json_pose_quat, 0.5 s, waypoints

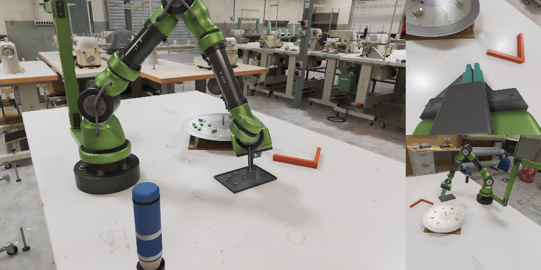R 374 -173 58, 62 49 -62, 75 -59 29, 6. Camera -172 -743 401, 51 79 -35, 84 -54 1
{"arm": {"position": [0.374, -0.173, 0.058], "rotation": [0.063, -0.778, -0.449, -0.434], "gripper": 0.006}}

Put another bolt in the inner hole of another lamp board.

{"arm": {"position": [0.406, -0.102, 0.082], "rotation": [-0.203, -0.763, -0.512, -0.338], "gripper": 0.000}}
